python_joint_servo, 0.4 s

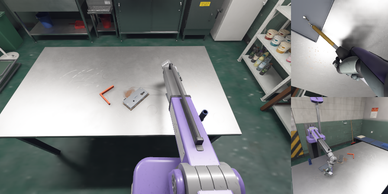R joints -2 74 290 -39 -65 -77, 825 -126 39, 15 -94 -30, 14 32 -94, 0, tips 36 65 102, 19 31 74, 5 29 74, -8 26 69, -20 27 69. Torso joints 685. Base. Head 1 55. Camera 29 172 894, 57 1 -82, 2 -100 0
arm.servo_j([-0.040, 1.284, 0.290, -0.680, -1.142, -1.335])
arm.gripper.move(0.000)
arm.move_thumb(0.036, 0.065, 0.102)
arm.move_index(0.019, 0.031, 0.074)
arm.move_middle(0.005, 0.029, 0.074)
arm.move_ring(-0.008, 0.026, 0.069)
arm.move_little(-0.020, 0.027, 0.069)
torso.move(0.685)
base.move(0.000, 0.000, 0.000)
head.move(0.017, 0.960)

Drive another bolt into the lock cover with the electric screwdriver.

arm.servo_j([-0.039, 1.286, 0.284, -0.678, -1.136, -1.332])
arm.move_thumb(0.034, 0.071, 0.098)
arm.move_index(0.020, 0.029, 0.065)
arm.move_middle(0.006, 0.030, 0.074)
arm.move_ring(-0.009, 0.028, 0.052)
arm.move_little(-0.017, 0.027, 0.050)
head.move(0.016, 0.960)
